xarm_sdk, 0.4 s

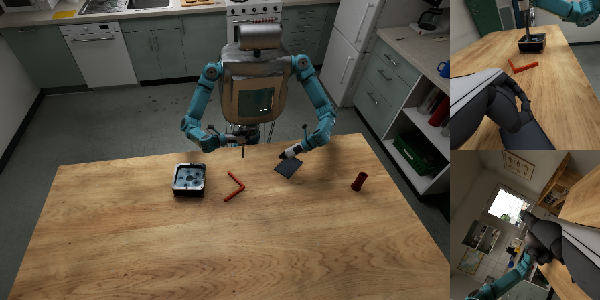R 452 -90 1096, -62 73 29, 73 67 -11, 0, tips 67 95 79, 21 31 71, 5 32 62. L 464 86 859, -46 -25 -85, -50 87 2, 0, tips 17 -41 106, 19 -53 108, 6 -45 63. Base. Camera 1314 -293 1902, -66 6 -75, 12 99 -3
right.set_servo_cartesian([451.8, -90.3, 1095.5, -20.9, -71.7, -27.5])
right.set_gripper_position(0)
right.move_thumb(67.0, 95.2, 78.5)
right.move_index(20.7, 31.4, 70.7)
right.move_middle(4.8, 32.2, 61.8)
left.set_servo_cartesian([464.0, 86.2, 858.6, 178.9, -31.3, -149.4])
left.set_gripper_position(0)
left.move_thumb(17.3, -41.2, 106.1)
left.move_index(18.9, -53.2, 107.8)
left.move_middle(6.3, -44.7, 63.2)
base.move(0.0, 0.0, 0.0)

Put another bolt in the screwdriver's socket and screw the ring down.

right.set_servo_cartesian([451.6, -90.1, 1095.9, -21.1, -72.0, -27.3])
right.move_thumb(63.8, 95.9, 79.5)
right.move_index(21.9, 32.5, 65.7)
right.move_middle(5.6, 34.7, 57.3)
left.set_servo_cartesian([446.9, 60.8, 895.0, 176.9, -47.2, -142.2])
left.move_thumb(21.2, -57.2, 96.0)
left.move_index(22.9, -37.5, 96.4)
left.move_middle(6.3, -44.8, 63.1)
